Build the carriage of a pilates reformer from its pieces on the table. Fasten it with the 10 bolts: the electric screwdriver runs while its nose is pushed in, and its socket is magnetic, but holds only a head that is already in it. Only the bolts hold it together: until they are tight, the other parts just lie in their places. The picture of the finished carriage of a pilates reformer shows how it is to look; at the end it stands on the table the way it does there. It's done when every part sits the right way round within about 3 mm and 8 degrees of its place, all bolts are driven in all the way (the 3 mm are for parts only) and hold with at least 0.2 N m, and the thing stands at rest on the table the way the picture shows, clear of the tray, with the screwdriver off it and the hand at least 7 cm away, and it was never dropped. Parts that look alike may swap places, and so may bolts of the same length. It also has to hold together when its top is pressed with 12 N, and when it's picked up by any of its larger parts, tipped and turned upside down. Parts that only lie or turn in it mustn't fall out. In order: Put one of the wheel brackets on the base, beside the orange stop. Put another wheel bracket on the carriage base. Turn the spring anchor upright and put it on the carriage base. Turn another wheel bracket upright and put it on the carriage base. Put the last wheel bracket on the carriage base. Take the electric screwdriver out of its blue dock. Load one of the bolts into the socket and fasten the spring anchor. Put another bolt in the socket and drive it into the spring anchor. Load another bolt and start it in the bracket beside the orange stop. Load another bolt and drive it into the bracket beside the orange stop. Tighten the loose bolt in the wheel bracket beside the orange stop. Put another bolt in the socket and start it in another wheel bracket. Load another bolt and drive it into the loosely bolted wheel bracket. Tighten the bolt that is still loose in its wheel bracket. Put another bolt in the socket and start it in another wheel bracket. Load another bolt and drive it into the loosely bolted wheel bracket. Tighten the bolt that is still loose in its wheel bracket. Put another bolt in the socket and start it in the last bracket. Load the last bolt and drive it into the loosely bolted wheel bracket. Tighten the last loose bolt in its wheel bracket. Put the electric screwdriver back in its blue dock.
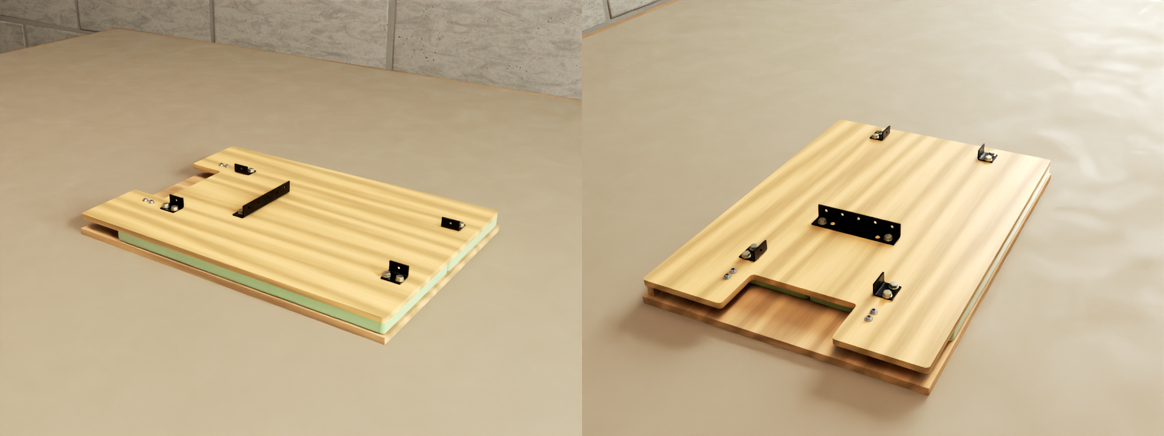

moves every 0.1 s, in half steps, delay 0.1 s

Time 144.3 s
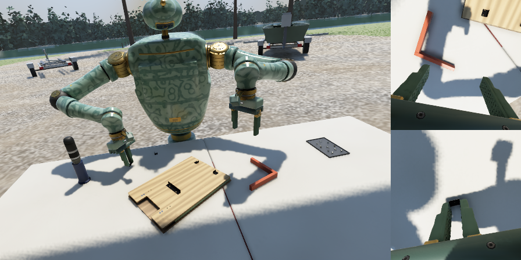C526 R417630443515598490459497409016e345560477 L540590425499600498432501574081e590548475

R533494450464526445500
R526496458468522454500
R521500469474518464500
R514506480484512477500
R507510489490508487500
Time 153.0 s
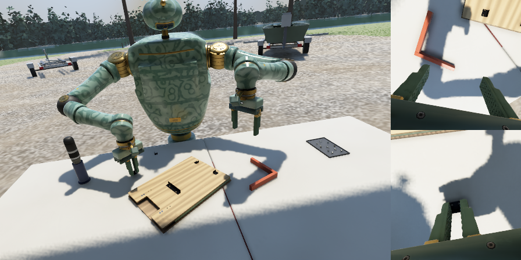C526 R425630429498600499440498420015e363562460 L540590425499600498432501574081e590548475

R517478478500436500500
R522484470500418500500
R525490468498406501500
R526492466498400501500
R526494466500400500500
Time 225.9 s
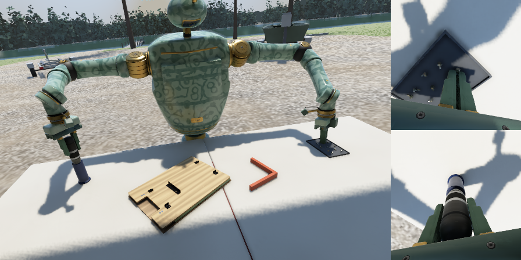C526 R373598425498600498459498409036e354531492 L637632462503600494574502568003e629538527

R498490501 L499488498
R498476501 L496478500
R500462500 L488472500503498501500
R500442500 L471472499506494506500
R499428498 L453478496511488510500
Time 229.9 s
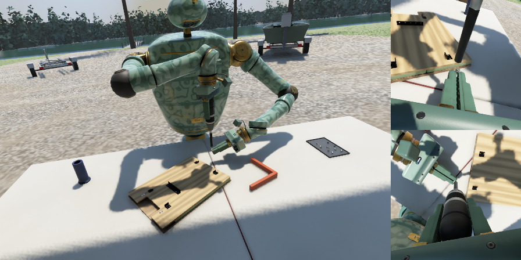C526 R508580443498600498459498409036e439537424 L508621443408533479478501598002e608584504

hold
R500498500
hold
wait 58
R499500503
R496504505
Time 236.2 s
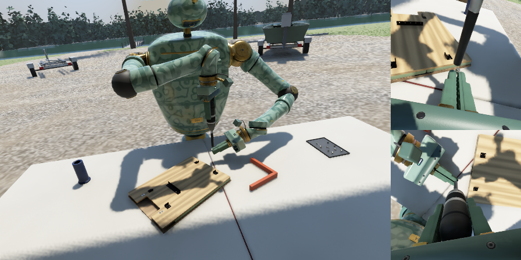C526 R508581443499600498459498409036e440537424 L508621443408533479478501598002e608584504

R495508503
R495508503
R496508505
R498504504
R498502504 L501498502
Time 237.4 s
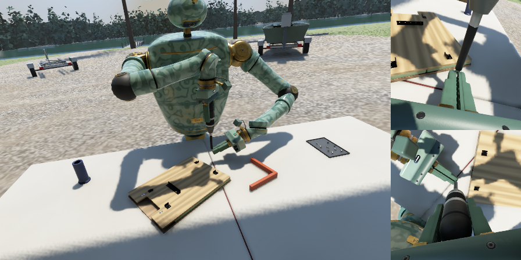C526 R507584444498600498459498409036e439539424 L508621443408533479478501598002e608584504

hold
R499500498
hold
R502500499
R501500502498494501500
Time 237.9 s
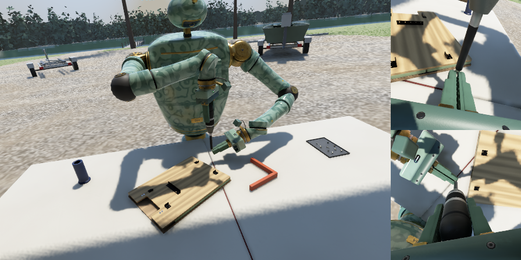C526 R507584444499600499459498409036e439540424 L508621443408533479478501598002e608584504

R501502502500486500500
R499502503500482500500
R498502501500480500500
R498502501500480500500e499518503
R498502501500482500500 L500496500499500503500
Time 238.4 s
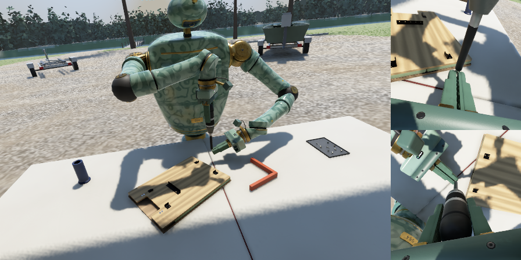C526 R507584444499600498471498404036e439541425 L508621443408534479478501598002e608584504

R499502503500480500500
R499502503500480500500
R499500503500480500500
R499500503500480500500
R499502503500480500500
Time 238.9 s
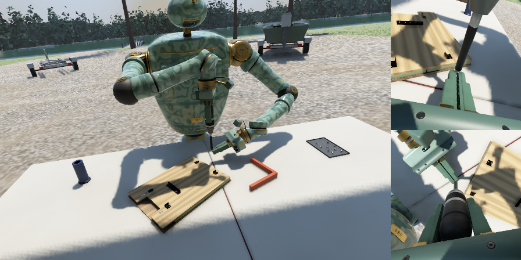C526 R507584444499600498488498401036e439543425 L508621443408533479478500598002e607584504

R498502501501480502500
R498502501503480501500
R498502501500482500500
R499502503500482500500e504518502
R499502503501480502500
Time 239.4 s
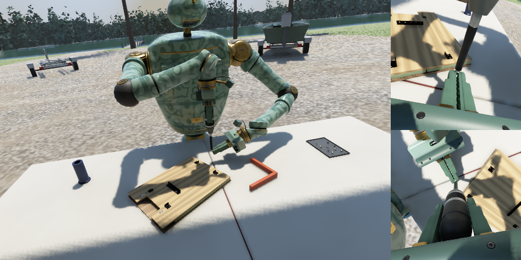C526 R506584444500600497507497400036e439545425 L508621443408533479478500598002e607584504

R501502502502490499500
R501502502502506499500
R499502503500510500500 L498496501
hold
hold
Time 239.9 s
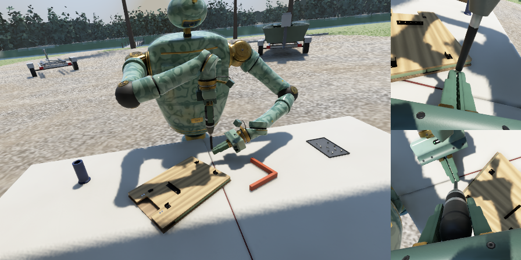C526 R506585444499600498511498401036e440546425 L508621443408533479478500598002e608584504

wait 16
R501500502
R501496502502502499500
R501496502502498499500
R500498500502490499500
R500500500500482500500
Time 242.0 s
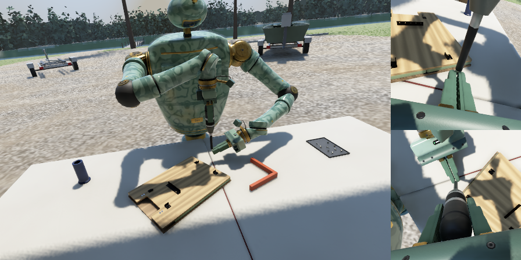C526 R507584444499600498512498401036e440546425 L508621443408533479478501598002e608584504

R501500502500480500500
R501500502500480500500
R501500502500480500500
R498502501502480499500
R498500501502482499500
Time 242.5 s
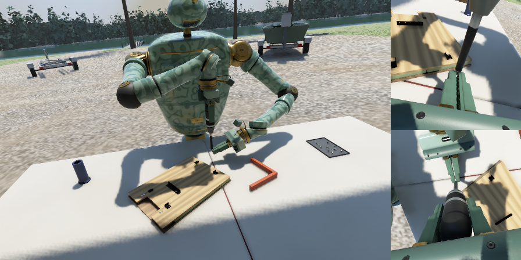C526 R507584443499600498531498405036e441547426 L508621443408533479478500598002e608584504

R501500502500482500500e503516505
R501500502500480500500
R499500503500480500500
R498500501500480500500e496498498
R498500501502480499500e496492498
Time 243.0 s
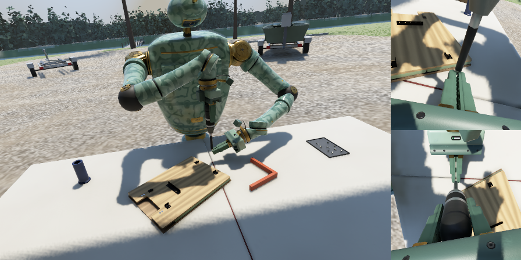C526 R507584443500600498548498412036e441550427 L508621443408533479478500598002e607584504

R500500500502482499500
R501500502500482500500
R499500503500480500500
R501498502
R501498502500504500500
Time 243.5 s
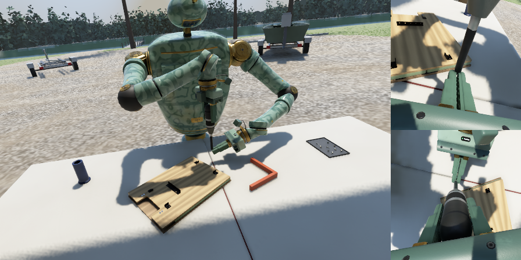C526 R507585442501600498562498422036e441550427 L508621443408533479478501598002e607584504

R501498502500510500500
hold
hold
hold
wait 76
L498500501500500500514
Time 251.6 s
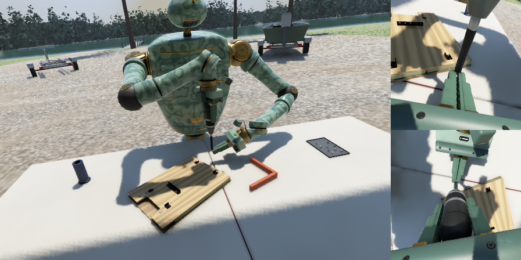C526 R507585442500600498559498419036e441549426 L508621443408533479478501598002e607584504

L498500501500500500508
hold
hold
R498496501
R498494501
R498490501
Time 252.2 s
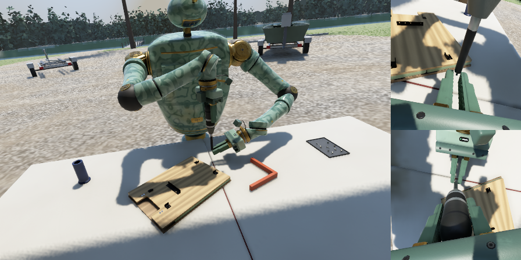C526 R507585442500600498559498419036e441550426 L508621443408533479478500598010e607584504

R496486498 L498500501
R490486487 L497502495500500496500
R481488472 L492502484501500490500
R469492453e461490493 L483498468504500484500
R460496433 L474494450507502477500
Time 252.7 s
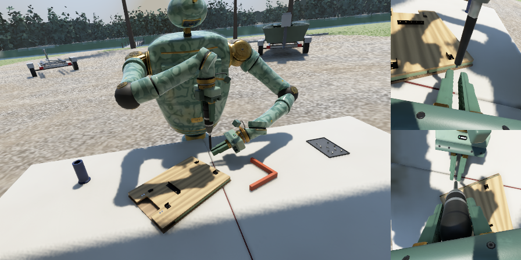C526 R505582439500600498559498419036e438548426 L507622441409536479478501598010e607583502

R453500423 L472496438507500473500
R450504421 L472502438506500471500
R449506423 L475510452503500475500
R449508423e455506506 L485516467501498483500
R451506422 L493518485501498490500
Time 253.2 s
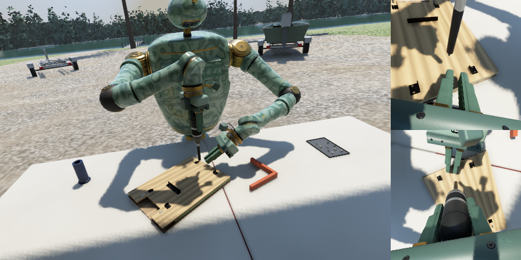C526 R492583419501600498559498419036e425549426 L500623427419557482479501598010e600578481

R449502423 L500518496
R449502423 L500514500
R451502427 L500508500
R457506437
R468510451
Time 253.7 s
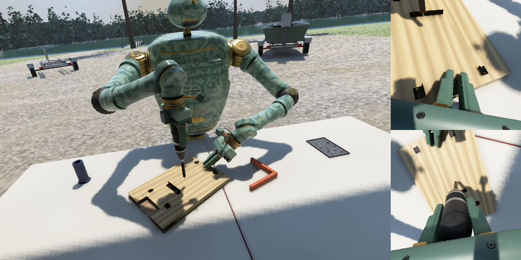C526 R478585398500600499559499419036e417551427 L499626424422560482478501598010e597579478

R481510469
R493506485
R500504496
R502500499
hold
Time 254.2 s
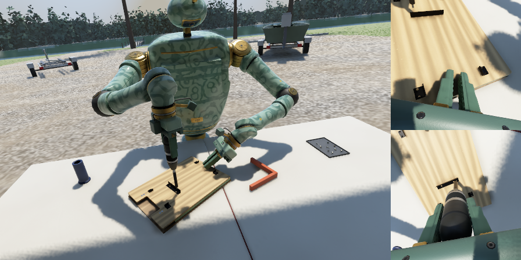C526 R473588391500600498559498419036e417554428 L499626424422560482478501598010e597579479

hold
hold
hold
hold
hold
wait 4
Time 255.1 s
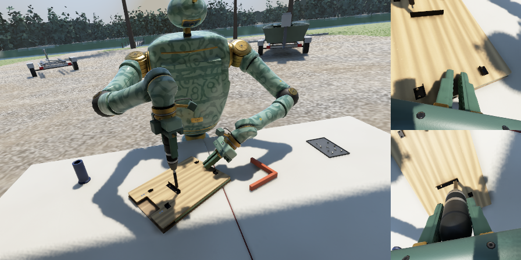C526 R473588391500600498559498419036e417554428 L499626424422560482478501598010e597579479

hold
hold
hold
hold
hold
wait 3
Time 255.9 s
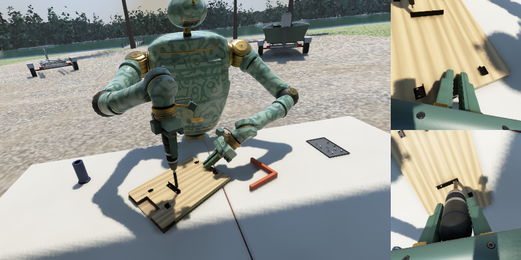C526 R473588391500600498559498419036e417554428 L499626424422560482478501598010e597579479

hold
hold
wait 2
R500500500
R500506500
R500510500
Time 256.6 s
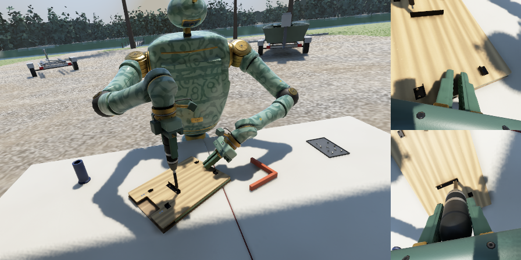C526 R473589390500600498559498419036e417554428 L499626424422560482478501598010e597579479

R498512501
R500510500
R500506500
R500502500
R500502500
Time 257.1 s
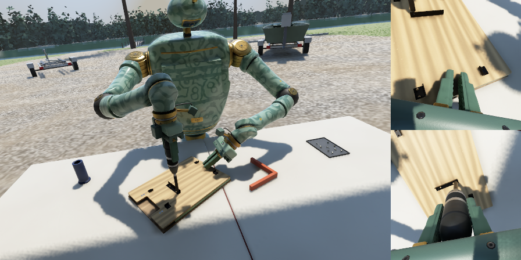C526 R473592390500600498559498419036e417556429 L499626424422560482478501598010e597579479

R500502500
hold
R501500502
R501500502
hold
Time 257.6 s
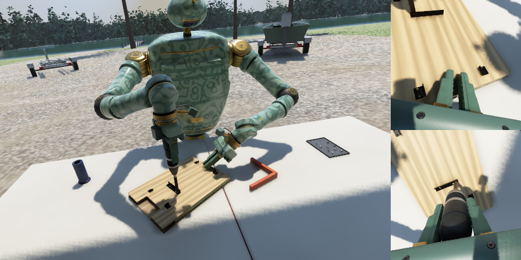C526 R473593390500600498559498419036e417557429 L499626424422560482478501598010e597579479

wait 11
R500498500
hold
hold
R498500501
R498502501
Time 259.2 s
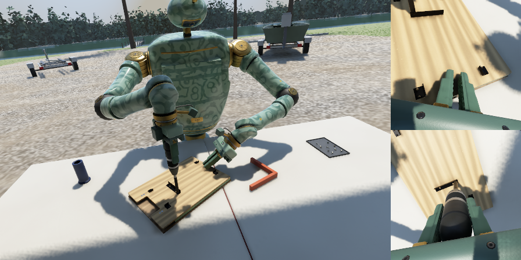C526 R473593390500600498559498419036e417557429 L499626424422560482478501598010e597579479

R500504500
R500506500
R500508500
hold
R500506500
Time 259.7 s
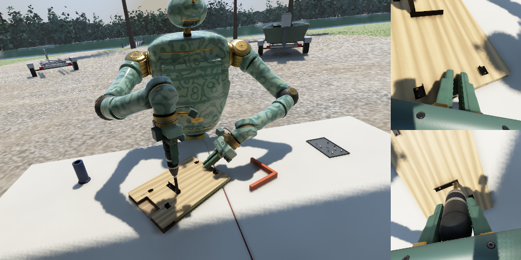C526 R473594390500600498559498419036e417558429 L499626424422560482478501598010e597579479

L501506502
R500506500
hold
R500506500
hold
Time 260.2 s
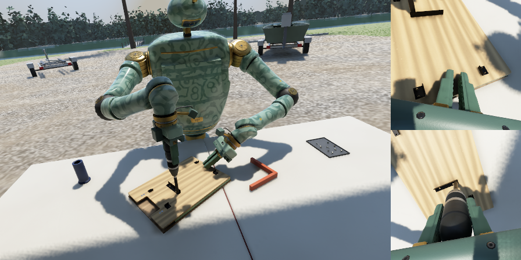C526 R473594390500600498559498419036e417558430 L499626424422560482478501598010e597579479

hold
hold
hold
hold
hold
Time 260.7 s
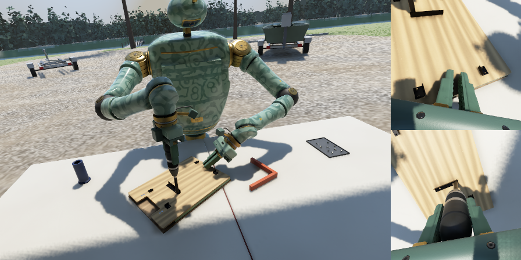C526 R473594390500600498559498419036e417558430 L499626424422560482478501598010e597579479

hold
hold
hold
hold
hold
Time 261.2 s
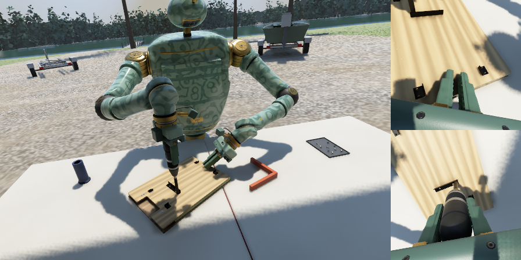C526 R473594390500600498559498419036e417558430 L499626424422560482478501598010e597579479

hold
hold
hold
hold
hold
hold
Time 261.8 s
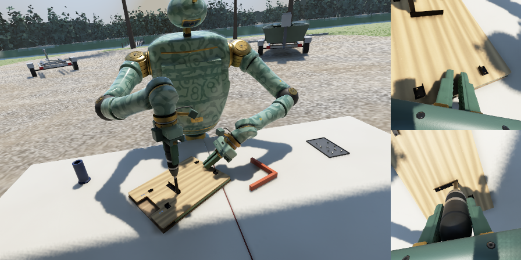C526 R473594390500600498559498419036e417558430 L499626424422560482478501598010e597579479

hold
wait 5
R500506500
hold
R500508500
R500508500
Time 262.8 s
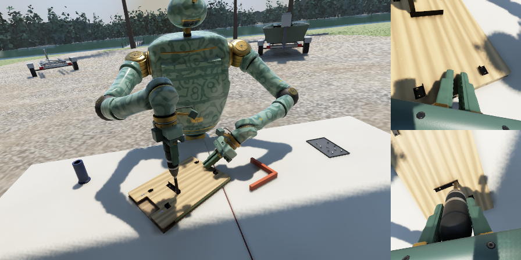C526 R473594390500600498559498419036e417558430 L499626424422560482478501598010e597579479

R500508500
R500508500e503516505
hold
hold
hold
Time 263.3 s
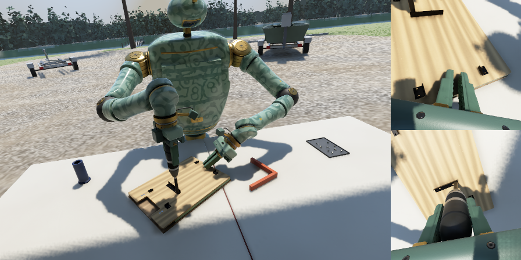C526 R473595390500600498559498419036e418560430 L499626424422560482478501598010e597579479

R498508501
hold
hold
hold
hold
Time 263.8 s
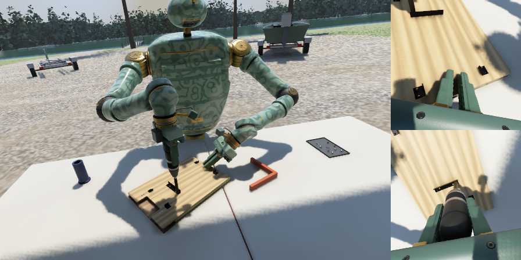C526 R473595390500600498559498420035e418560430 L499626424422560482478501598010e597579479

hold
hold
hold
hold
hold
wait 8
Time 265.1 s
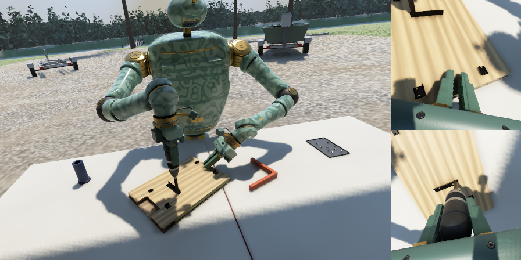C526 R473595390500600498559498419035e418560430 L499626424422560482478501598010e597579479

hold
hold
hold
hold
hold
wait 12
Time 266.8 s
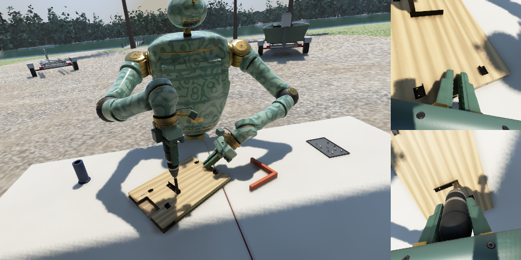C526 R473595390500600498559498419035e418560430 L499626424422560482478501598010e597579479

hold
hold
hold
hold
hold
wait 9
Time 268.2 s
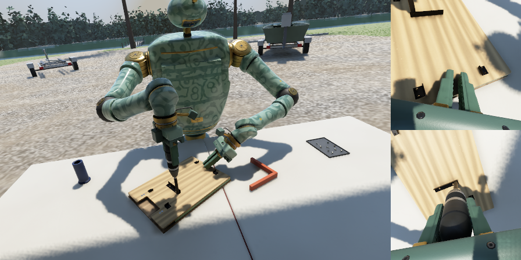C526 R473595390500600498559498419035e418560430 L499626424422560482478501598010e597579479

hold
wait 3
R500506500
R500504500
R500500500
R500498500
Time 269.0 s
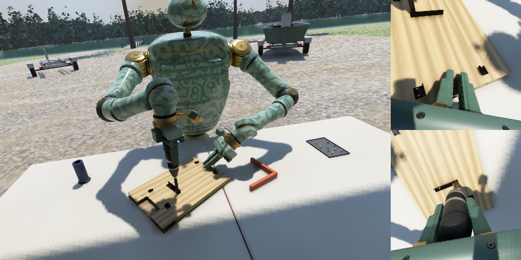C526 R473595390500600498559498419035e418560430 L499626424422560482478501598010e597579479

R500492500
R498482501
R498472501 L502502503
R500468500 L504496507
R500478500 L511484507
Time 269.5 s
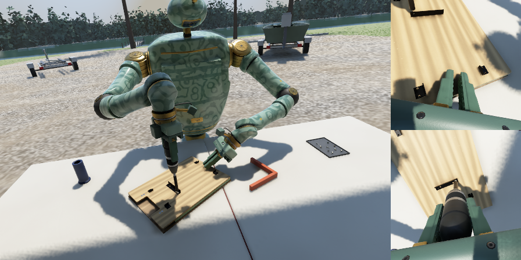C526 R473591390500600498559498419035e417557429 L500626425422560482478501598010e597579479

R500482500 L522472505
R498488501 L536468509502502499500
L554472512501506495500
L569480517501508490500
L582488520502512487500
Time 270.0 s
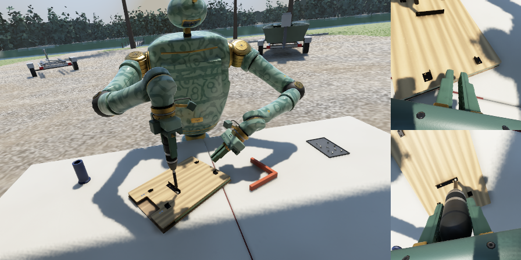C526 R473588390500600498559498419035e417554428 L509619427424562484481501598010e604574481

R501496502 L591494522504514484500
L595500522505516481500
L597504521503518477500
L595506522501518478500
L593506523501518478500
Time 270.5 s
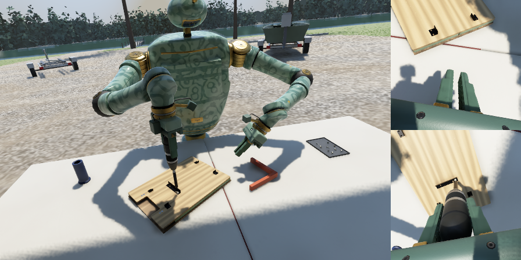C526 R473588390500600498559498419035e417554428 L535619432434575495494502600010e615563488

L596510524501518478500
L600510522500518477500
L600508519500518477500
L600504519498518478500
L601506521498516478500
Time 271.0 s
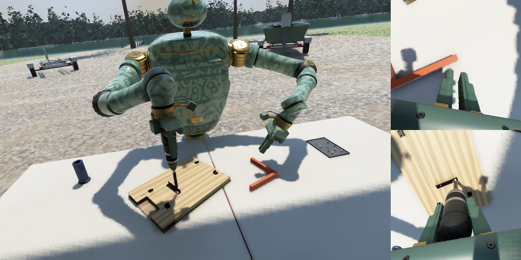C526 R473588390500600498559498419035e417554428 L561621437450587504511502599010e621555495

L601506523498516478500
L597504521496518479500
L597502518495518477500
L596502516495516477500
L596504516494516478500
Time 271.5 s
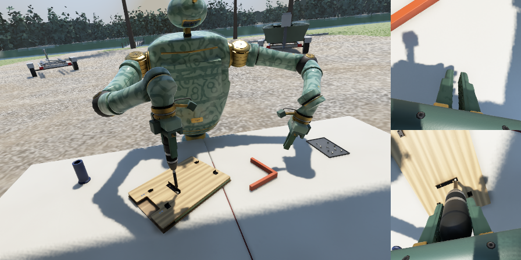C526 R473588390500600498559498419035e417554428 L588622442470595507526502596010e625550504

L600506519494516478500
L600504519494516478500
L599502517492518479500
L599500517492518479500
L596500516490516480500
